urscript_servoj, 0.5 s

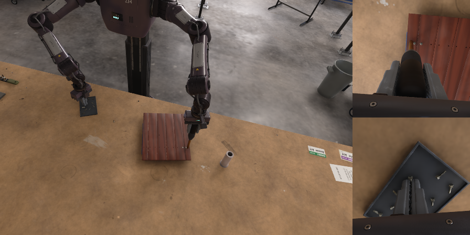R joints 62 36 -91 88 -71 -22 67, 442 -154 15, 0 0 -100, -95 32 0, 2. L joints 99 45 -124 43 -73 24 106, 581 504 195, 2 0 -100, 27 -96 0, 33. Torso joints 768. Base. Camera 1228 452 1038, -64 -4 -77, -21 97 12
servoj([1.0838, 0.6304, -1.5940, 1.5426, -1.2353, -0.3806, 1.1717]) # right
rq_move(251) # right
servoj([1.7248, 0.7827, -2.1559, 0.7580, -1.2820, 0.4198, 1.8554]) # left
rq_move(178) # left
set_torso([0.768])
set_base([0.000, 0.000, 0.0000])

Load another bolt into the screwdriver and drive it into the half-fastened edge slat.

servoj([1.0827, 0.6279, -1.5951, 1.5380, -1.2342, -0.3796, 1.1692]) # right
rq_move(255) # right
servoj([1.7126, 0.7769, -2.1608, 0.7511, -1.2747, 0.4153, 1.8581]) # left
rq_move(254) # left
set_base([0.000, 0.000, 0.0002])
